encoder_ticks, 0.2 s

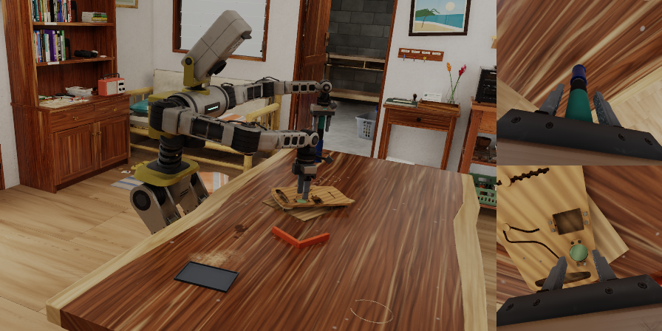R joints 84 2 -94 69 -94 83 30, 476 44 63, 1 0 -100, 61 -79 1, 48. L joints 104 82 -99 56 -91 95 -80, 363 657 165, 1 0 -100, -82 -58 -1, 56. Torso joints 343. Base. Camera 888 -1469 669, -37 88 -31, 91 41 6
3006,2073,974,2836,980,2995,2390,48,3232,2977,917,2687,1014,3127,1133,56,343,0,0,2048

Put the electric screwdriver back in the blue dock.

3006,2073,974,2835,980,2995,2389,48,3275,2961,945,2662,979,3188,1119,56,343,0,0,2048
